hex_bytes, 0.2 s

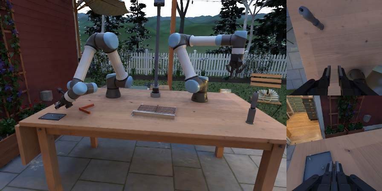R -600 405 1073, -75 57 32, 39 0 92, 6. L 659 180 1158, 1 100 1, -97 0 24, 18. Camera 470, 0 28 96, 100 -1 0

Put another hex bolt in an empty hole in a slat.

73C94065F7FC7017E4EEB801801800800800801CA6
